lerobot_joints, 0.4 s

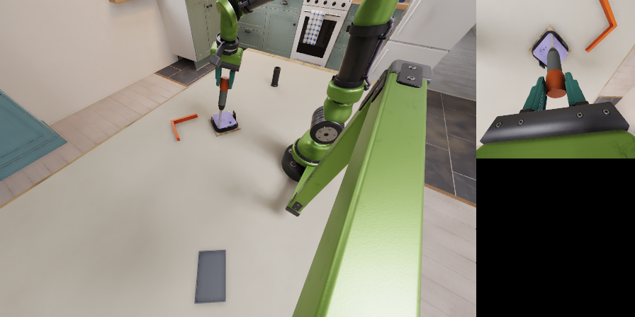R joints -13 2 -14 110 -22 65 51, 383 -14 982, 22 -7 -97, 90 41 17, 37. Camera 21 439 1297, 33 -49 -81, -83 -56 0
{"j1.pos": -13.5, "j2.pos": 2.0, "j3.pos": -13.5, "j4.pos": 110.2, "j5.pos": -22.1, "j6.pos": 64.9, "j7.pos": 50.5, "grip.pos": 39}

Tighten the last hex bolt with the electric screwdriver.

{"j1.pos": -8.7, "j2.pos": 2.3, "j3.pos": -16.9, "j4.pos": 111.2, "j5.pos": -11.1, "j6.pos": 64.1, "j7.pos": 38.4, "grip.pos": 28}
